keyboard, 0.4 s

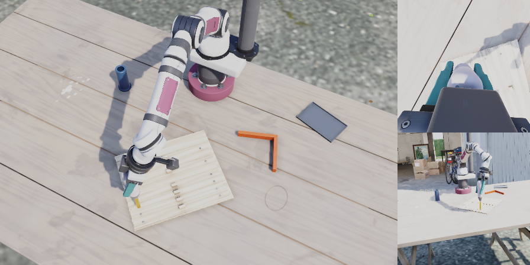R -188 936 454, -33 94 2, 4 0 100, 36. Camera 1091, 0 83 56, 100 0 0

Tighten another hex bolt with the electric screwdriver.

> x10
